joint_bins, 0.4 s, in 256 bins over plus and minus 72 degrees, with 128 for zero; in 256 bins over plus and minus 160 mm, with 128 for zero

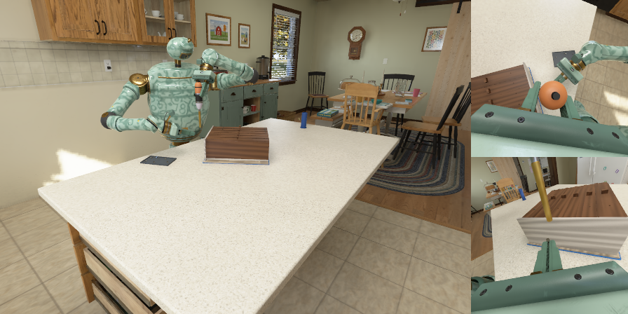R joints 61 38 -60 99 -78 54 -78, 508 -11 869, -1 95 -32, 100 1 0, 2. L joints 112 31 -70 108 121 -99 56, 518 29 1072, 31 -41 -86, -81 -59 -1, 35. Torso joints 217. Base. Camera 1854 -268 1240, -88 33 -35, 35 94 0

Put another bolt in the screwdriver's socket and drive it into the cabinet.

128 128 128 128 128 127 128 9 124 123 129 128 126 131 119 0 128 128 128 128
